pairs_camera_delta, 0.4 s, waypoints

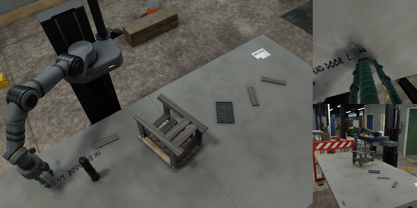R -547 381 1268, 8 60 79, -51 71 -49, 54. Base. Camera 1242, -8 -60 -80

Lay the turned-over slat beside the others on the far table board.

position x=+40 y=-110 z=-115 rotation rx=+1.3 ry=+5.6 rz=+7.2 grip=-8 | base forward=+0 left=+0 turn_left=+0.0
